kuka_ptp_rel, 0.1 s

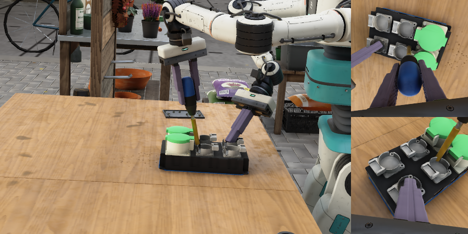R joints 83 6 -128 118 10 -54 -82, 349 116 827, 42 56 -71, 80 -60 0, 0. L joints 82 34 -80 84 96 -97 -12, 478 154 954, -19 -13 -97, 86 46 -23, 36. Torso joints 389. Base. Camera 337 1789 1363, 10 -96 -27, -99 -12 6

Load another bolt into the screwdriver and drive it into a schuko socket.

L: PTP_REL {A1 -0.03, A2 -0.02, A3 0.03, A4 0.28, A5 0.02, A6 0.01, A7 0.30}
L: GRIP(26.3)
